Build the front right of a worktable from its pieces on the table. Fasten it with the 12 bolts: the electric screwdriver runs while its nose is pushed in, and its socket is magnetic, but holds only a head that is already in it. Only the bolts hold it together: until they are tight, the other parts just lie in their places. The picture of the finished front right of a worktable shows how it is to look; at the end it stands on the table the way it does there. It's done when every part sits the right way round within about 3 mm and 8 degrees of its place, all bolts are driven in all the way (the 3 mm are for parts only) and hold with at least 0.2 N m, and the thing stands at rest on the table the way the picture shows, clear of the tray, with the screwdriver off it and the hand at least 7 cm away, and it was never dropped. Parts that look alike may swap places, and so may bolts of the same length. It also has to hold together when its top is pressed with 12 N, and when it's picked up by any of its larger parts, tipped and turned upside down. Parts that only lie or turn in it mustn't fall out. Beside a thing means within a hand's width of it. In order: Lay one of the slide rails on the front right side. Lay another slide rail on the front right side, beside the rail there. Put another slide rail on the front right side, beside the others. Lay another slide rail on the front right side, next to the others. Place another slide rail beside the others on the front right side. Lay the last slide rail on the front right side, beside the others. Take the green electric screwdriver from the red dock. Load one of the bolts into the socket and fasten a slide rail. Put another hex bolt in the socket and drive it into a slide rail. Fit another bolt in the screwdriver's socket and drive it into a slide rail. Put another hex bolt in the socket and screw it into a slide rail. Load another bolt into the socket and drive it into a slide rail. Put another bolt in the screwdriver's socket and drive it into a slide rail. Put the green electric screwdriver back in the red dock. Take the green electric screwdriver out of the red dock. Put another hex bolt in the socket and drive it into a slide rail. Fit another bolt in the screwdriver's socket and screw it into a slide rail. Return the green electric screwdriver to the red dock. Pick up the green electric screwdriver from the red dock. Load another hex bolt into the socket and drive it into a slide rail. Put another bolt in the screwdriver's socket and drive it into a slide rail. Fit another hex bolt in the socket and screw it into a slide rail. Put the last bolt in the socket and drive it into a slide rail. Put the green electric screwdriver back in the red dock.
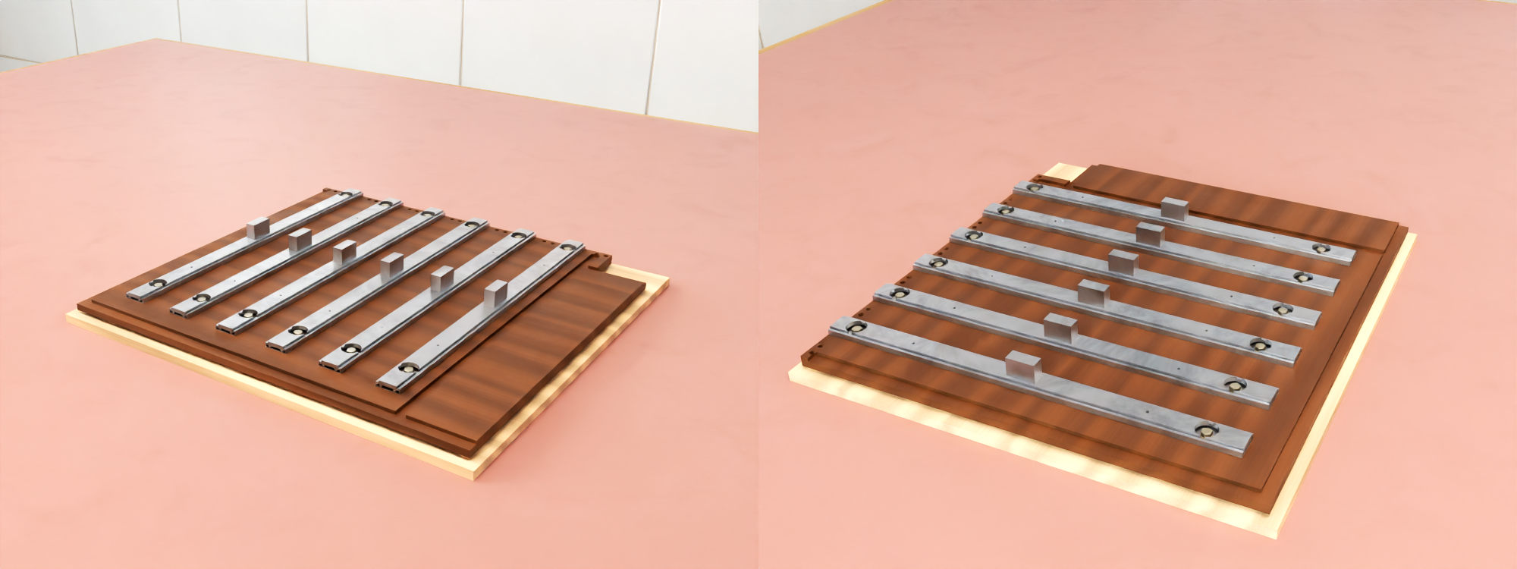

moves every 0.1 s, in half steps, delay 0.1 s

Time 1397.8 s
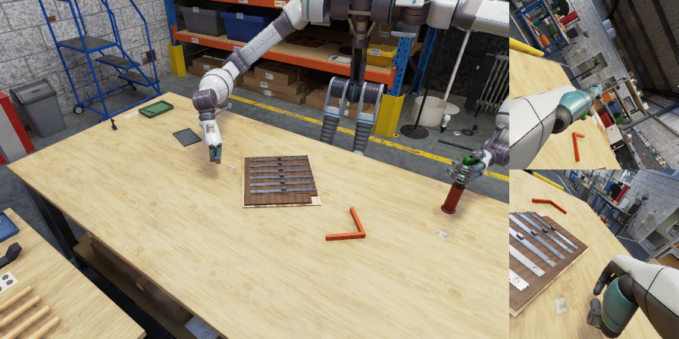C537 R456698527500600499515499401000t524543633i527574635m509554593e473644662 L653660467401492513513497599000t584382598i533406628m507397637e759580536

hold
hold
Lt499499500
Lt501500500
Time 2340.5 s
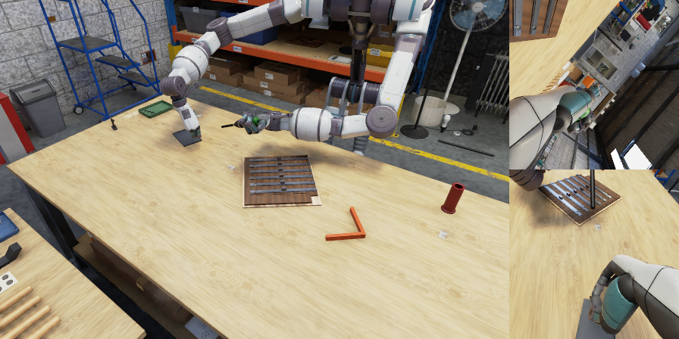C537 R426697586504585552531548418000t524549633i528565635m509555584e455608677 L488638526458413473535457584000t585383598i531440603m507448592e621660533

R503496497508528500500
R503496497508528500500
R502498498506528501500
R502500498506528499500
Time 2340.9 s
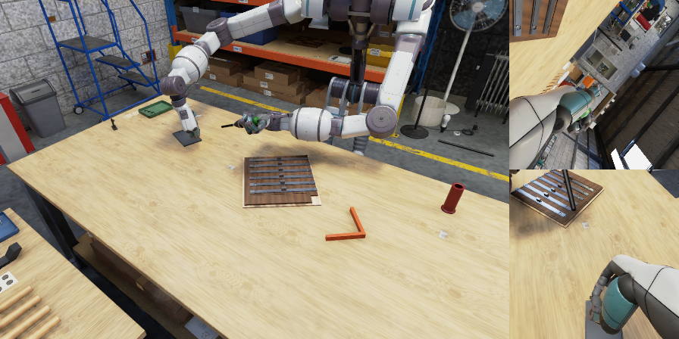C537 R427697586515582555513553416000t524549633i528565635m509555584e455609676 L488638526458413473535457584000t585383598i531440603m507448592e621660533

R501498496506526499500
R503498495506526499500
R503498497508528498500
R503500497508528498500
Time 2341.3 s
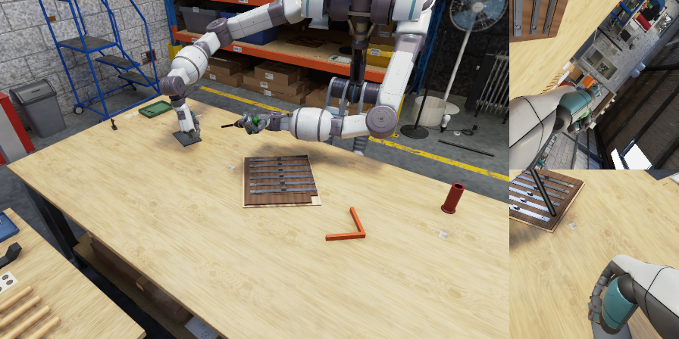C537 R428696585527580554497557418000t524549633i528565635m509555584e455609676 L488638526458413473535457584000t585383598i531440603m507448592e621660533

R503498497506528499500
R503496497505528497500e498492500
R502496500505528497500
R502498500505528497500
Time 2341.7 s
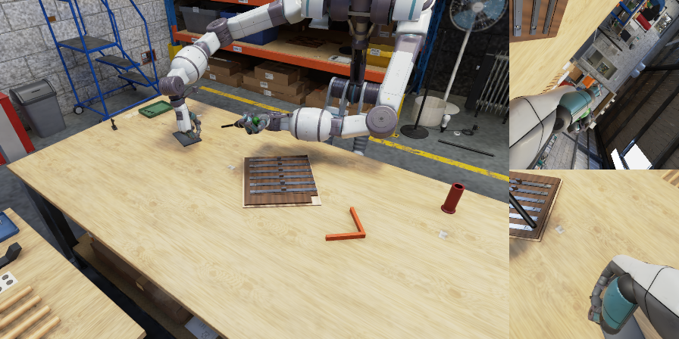C537 R429696584540576551481561423000t524549633i528565635m509555584e455609676 L488638526458413473535457584000t585383598i531440603m507448592e621660533

R504502499507528496500
R504498499507526496500
R504496499505526497500
R504498499506526499500
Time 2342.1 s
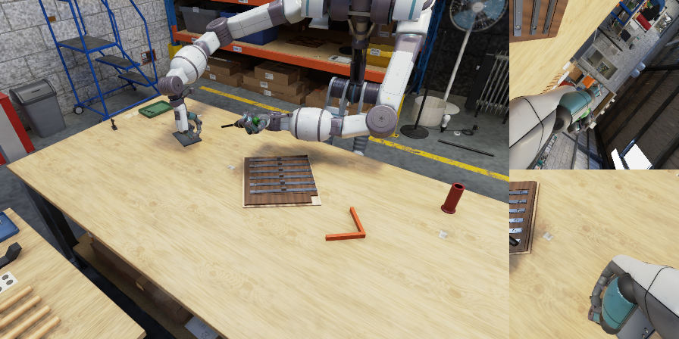C537 R430695583552572545468566432000t524549633i528565635m509555584e455608676 L488638526458413473535457584000t585383598i531440603m507448592e621660533

R502500498506522499500
R502500498503512497500
hold
R500498500500502500500
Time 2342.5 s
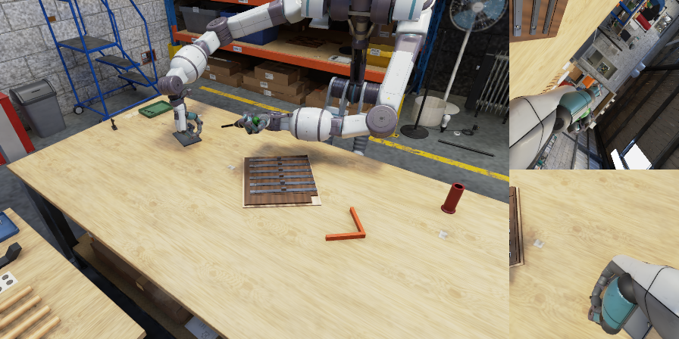C537 R431695583560570539459569440000t524549633i528565635m509555584e455608677 L488638526458413473535457584000t585383598i531440603m507448592e621660533

hold
hold
hold
hold
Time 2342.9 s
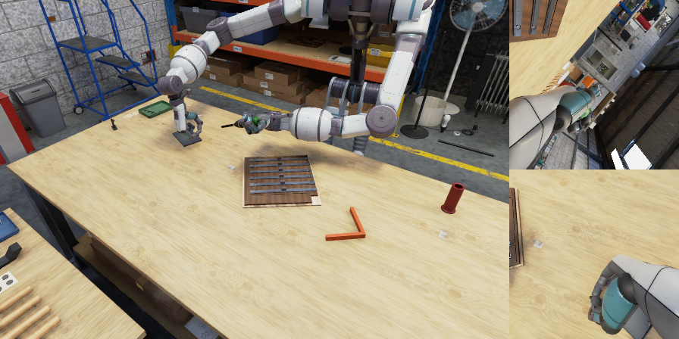C537 R431695583560570539459569440000t524549633i528565635m509555584e455608677 L488638526458413473535457584000t585383598i531440603m507448592e621660533

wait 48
R502498500498500500500
R511494493495502503500
R522486487492506508500
R532478479487508513500
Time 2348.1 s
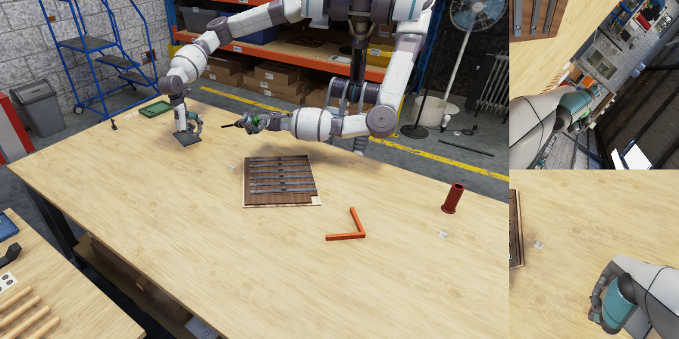C537 R432695582560571537458567439000t524549633i528565635m509555584e455607678 L488638526458413473535457584000t585383598i531440603m507448592e621660533

R539474473483510514500
R544472470481512515500
R544472470481512515500
R544472470481512515500
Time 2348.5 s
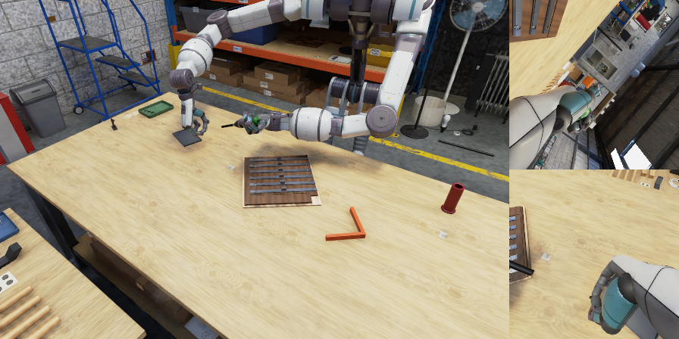C537 R439690576554580525447556436000t524549633i528565635m509555584e455601686 L488638526458413473535458584000t585383598i531440603m507448592e621660533

R544472468481512515500t500503498
R546474467479512515500
R544474468481512515500
R541478471484510512500
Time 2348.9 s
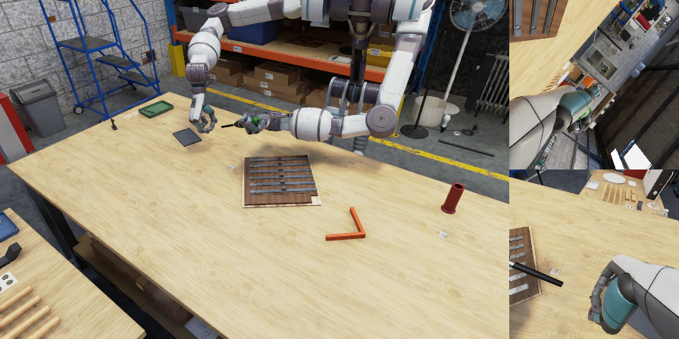C537 R448684568546589509436539434000t524549633i528565635m509555584e455594691 L488638526458413473535458584000t585383598i531440603m507448592e621660533

R535482474490506508500
R528486479
R519490484498502500500
R508494490
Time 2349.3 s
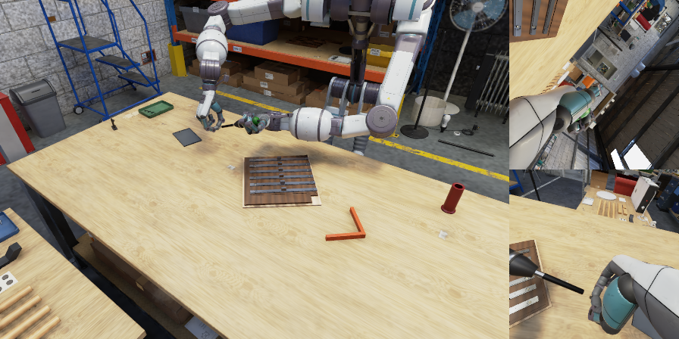C537 R456680562540592500430530435000t524549633i528565635m509555584e455593692 L488638526458413473535457584000t585383598i531440603m507448592e621660533

hold
hold
R500498500
hold
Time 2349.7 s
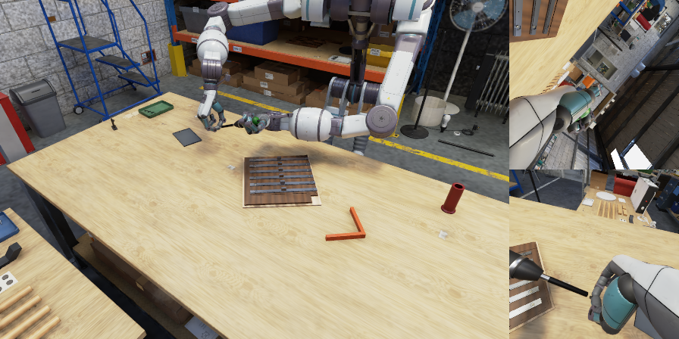C537 R457679561540592499430530435000t524549633i528565635m509555584e455594692 L488638526458413473535457584000t585383598i531440603m507448592e621660533

hold
hold
Ri500499500
hold
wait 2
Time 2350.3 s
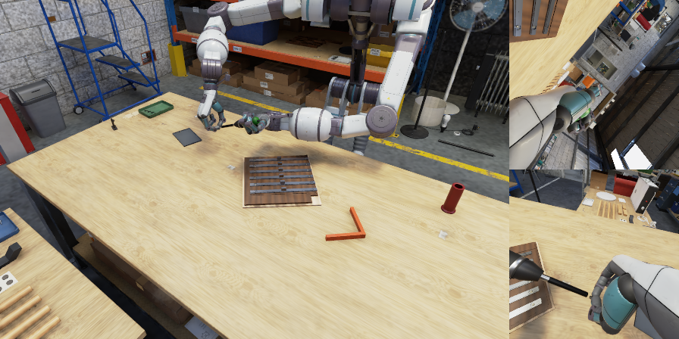C537 R457679561540592499430530435000t524549633i528565635m509555584e455594691 L488638526458413473535457584000t585383598i531440603m507448592e621660533

hold
hold
hold
hold
hold
hold
hold
hold
Rt501503498
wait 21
R502498500497500503500
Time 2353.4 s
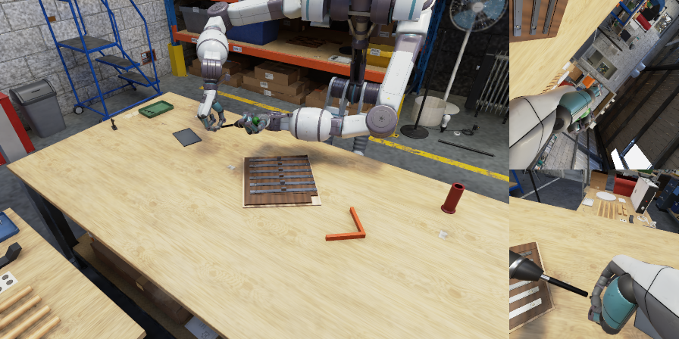C537 R457679561540592499430530435000t524549633i528565635m509555584e455594691 L488638526458413473535457584000t585383598i531440603m507448592e621660533

R503494497495502503500
R505494497493504506500
R505494497493504506500
R504496499
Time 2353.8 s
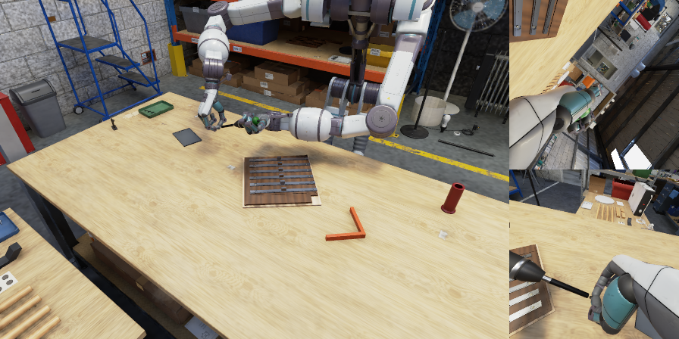C537 R457679560538593495428526435000t524549633i528565635m509555584e455593692 L488638526458413473535457584000t585383598i531440603m507448592e621660533

R502496500
R502498498
R502498498502500498500
hold
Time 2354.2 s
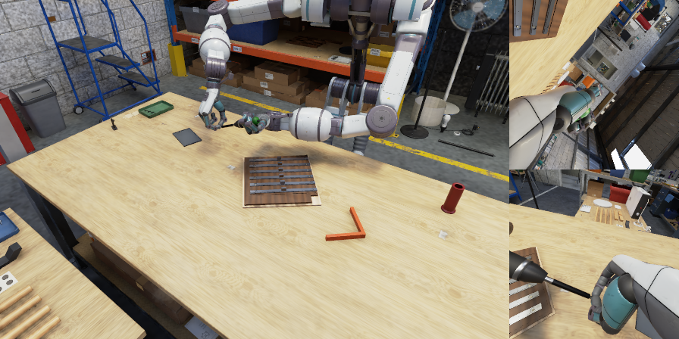C537 R458678560536593493427524435000t524549633i528565635m509555584e455592693 L488638526458413473535457584000t585383598i531440603m507448592e621660533

R502498500503498497500
hold
R500498500503498497500
R500500498503498497500
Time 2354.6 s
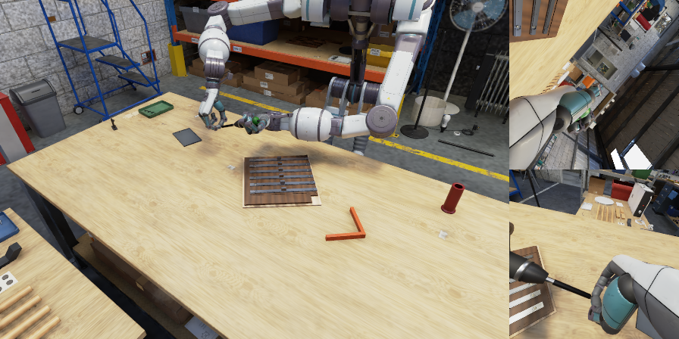C537 R458678560538592496429526435000t524549633i528565635m509555584e455593692 L488638526458413473535457584000t585383598i531440603m507448592e621660533

hold
R502500498502498498500
R502498500503498497500
R500498500503498497500
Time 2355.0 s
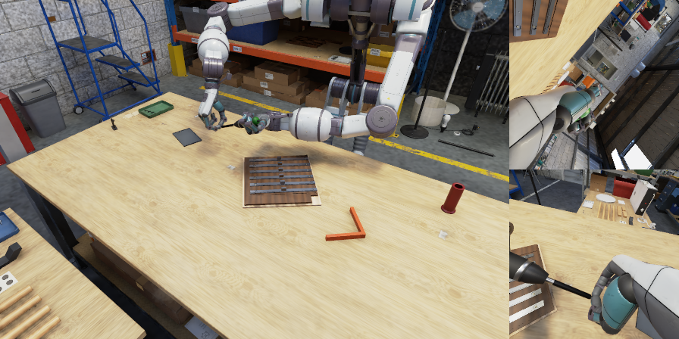C537 R458678559540592498430529435000t524549633i528565635m509555584e455594691 L488638526458413473535457584000t585383598i531440603m507448592e621660533

R500502500504498499500
hold
hold
R500498502
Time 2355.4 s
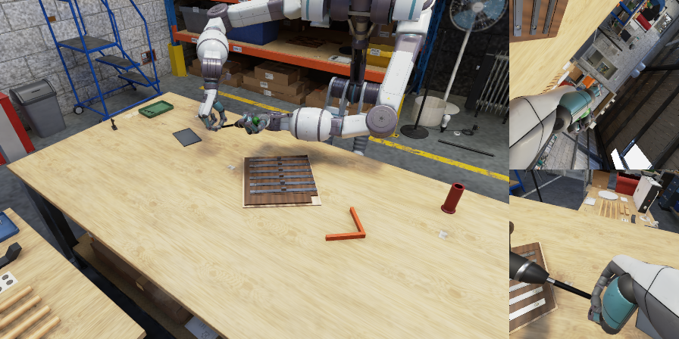C537 R458678559541591501431531435000t524549633i528565635m509555584e455596690 L488639526458413473535457584000t585383598i531440603m507448592e621660533

hold
hold
hold
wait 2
R502500500
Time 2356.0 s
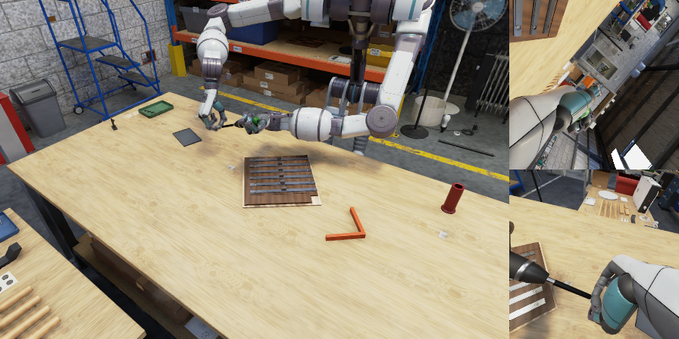C537 R458678560541591501431531435000t524549633i528565635m509555584e455595690 L488638526458413473535457583000t585383598i531440603m507448592e621660533

hold
R502498500
Rt500503498
R498498500
R497502503
R495504505
R493506506i500498499
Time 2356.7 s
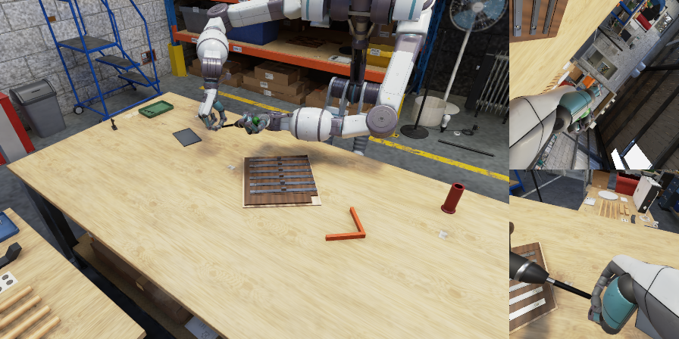C537 R458678560541591501431531435000t524550633i528565635m509555584e455595690 L488638526458413473535457583000t585383598i531440603m507448592e621660533

R493504506t500502499
R493504506
R493502506
R497502505
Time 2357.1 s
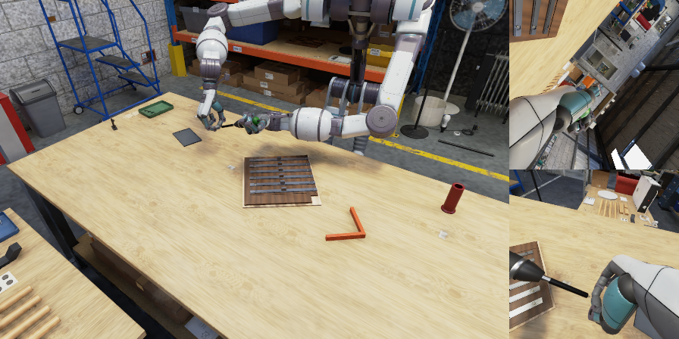C537 R457679561541591500431531435000t524550633i528564635m509555584e455595691 L488638526458413473535457584000t585383598i531440603m507448592e621660533

hold
hold
hold
hold
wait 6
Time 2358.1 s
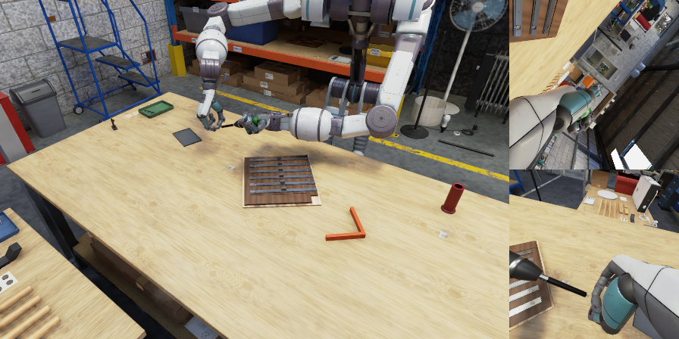C537 R456679561541591501431531435000t524550633i528564635m509555584e455594691 L488638526458413473535457584000t585383598i531440603m507448592e621660533

hold
hold
hold
hold
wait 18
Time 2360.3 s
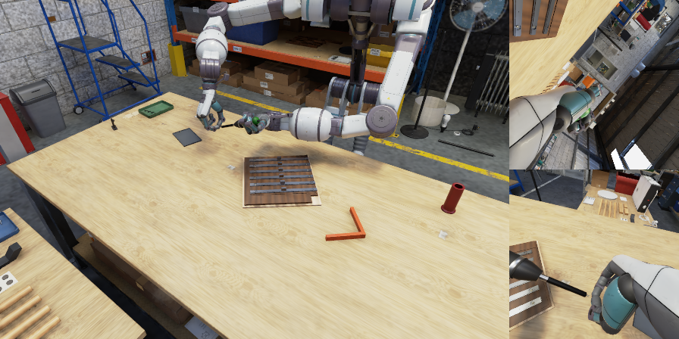C537 R456679561541591501431531435000t524550633i528564635m509555584e455594691 L488638526458413473535457584000t585383598i531440603m507448592e621660533

hold
hold
hold
hold
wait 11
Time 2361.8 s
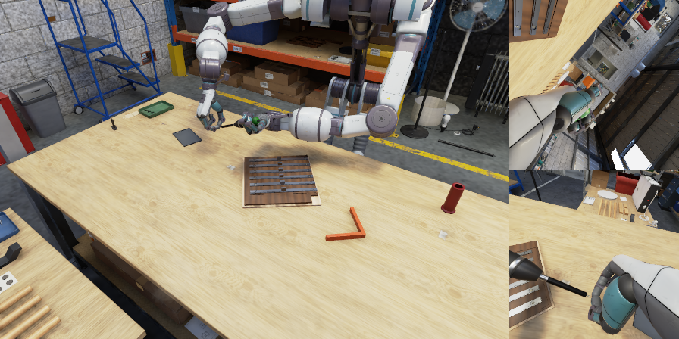C537 R456679561541591501431531435000t524550633i528564635m509555584e455594691 L488638526458413473535457584000t585383598i531440603m507448592e621660533

hold
hold
hold
hold
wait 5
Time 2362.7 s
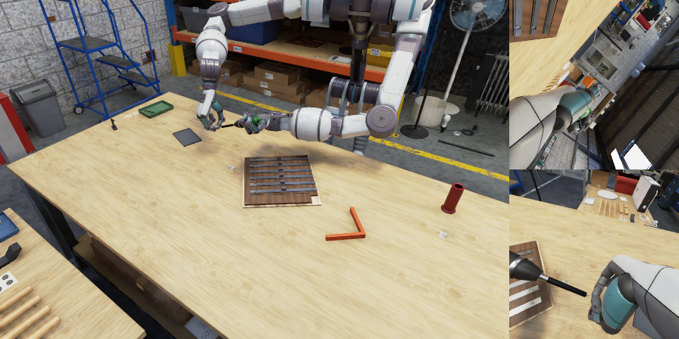C537 R456679561541591501431531435000t524550633i528564635m509555584e455594691 L488638526458413473535457584000t585383598i531440603m507448592e621660533

hold
hold
hold
hold
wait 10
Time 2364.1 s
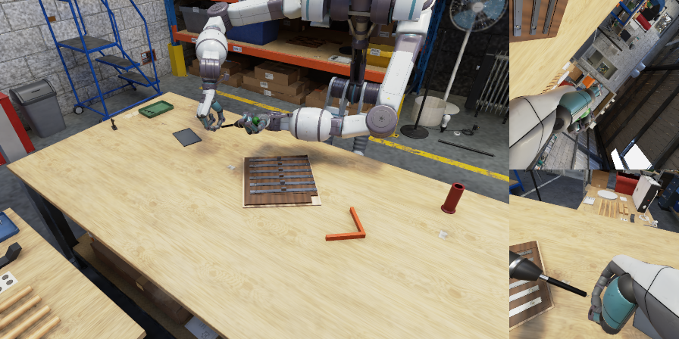C537 R456679561541591501431531435000t524550633i528564635m509555584e455594691 L488638526458413473535457584000t585383598i531440603m507448592e621660533

hold
hold
hold
hold
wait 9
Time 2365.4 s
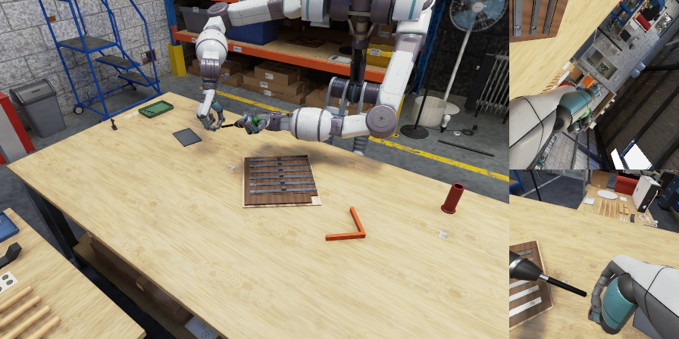C537 R456679561541591501431531435000t524550633i528564635m509555584e455594691 L488638526458413473535457584000t585383598i531440603m507448592e621660533

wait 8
R498504502500498500500t500501499i500500499m500500501 L507498496497500497500
R495508503500494500500t500498500i499504500m500499504 L517500492492502493500
R509510486497486503500t500494500i499508500m500498505e497510488 L526502488490504490500
R536508457493476506500t500493501i499508501m500498505 L532502487487504488500
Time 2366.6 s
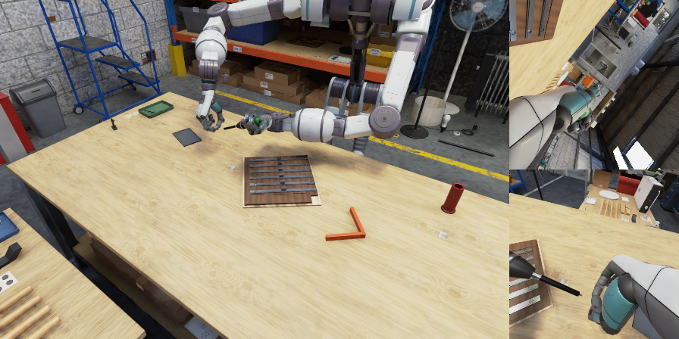C537 R455680562540591502433531433000t524549633i528566635m509554586e455594691 L490639526455414477534459585000t585383598i531440603m507448592e623660531

R552508439493468508500t500495500m500499504 L539502483484504485500
R555508433493464508500m500500503 L547500481480506482500
R554512429492462508500i500501500m500501502 L551502481477506480500e574464445
R554514429492462508500 L551502481477506479500
